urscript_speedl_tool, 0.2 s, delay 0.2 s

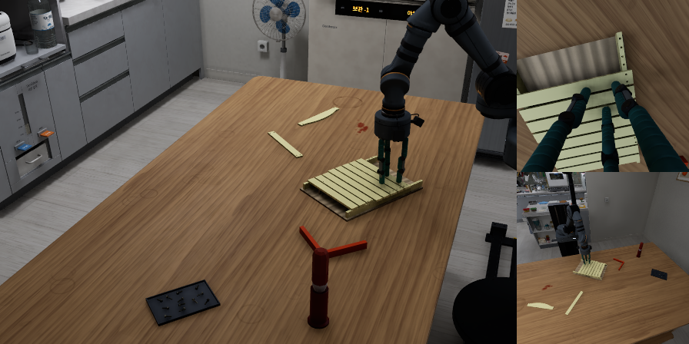R 370 897 1554, 3 100 -3, 90 -4 -43, 43. Base. Camera 945, -1 49 87, 100 2 0

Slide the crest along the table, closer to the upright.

speedl(in_tool([-0.004, -0.028, -0.074, 0.04, 0.01, 0.00]), a=5)
rq_move(170)
set_base([0.000, 0.000, 0.00])
